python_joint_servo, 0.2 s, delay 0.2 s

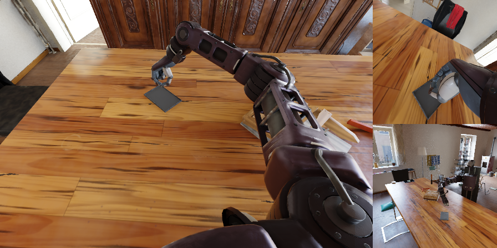R joints 76 39 -67 70 96 -71 -16, 587 -144 115, -20 9 -98, 68 73 -7, 0, tips 15 34 91, 16 44 92, 5 37 57, -8 35 51, -18 34 46. Torso joints 559. Base. Head -24 53. Camera 119 -32 512, 55 -24 -80, -41 -91 0
arm.servo_j([1.329, 0.678, -1.175, 1.225, 1.669, -1.240, -0.283])
arm.gripper.move(0.000)
arm.move_thumb(0.015, 0.034, 0.091)
arm.move_index(0.016, 0.044, 0.092)
arm.move_middle(0.005, 0.037, 0.057)
arm.move_ring(-0.008, 0.035, 0.051)
arm.move_little(-0.018, 0.034, 0.046)
torso.move(0.559)
base.move(0.000, 0.000, 0.000)
head.move(-0.419, 0.926)

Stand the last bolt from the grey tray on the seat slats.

arm.servo_j([1.326, 0.694, -1.172, 1.251, 1.667, -1.233, -0.271])
arm.move_thumb(0.016, 0.036, 0.090)
arm.move_index(0.016, 0.042, 0.090)
arm.move_middle(0.005, 0.037, 0.056)
base.move(-0.025, -0.013, -0.075)
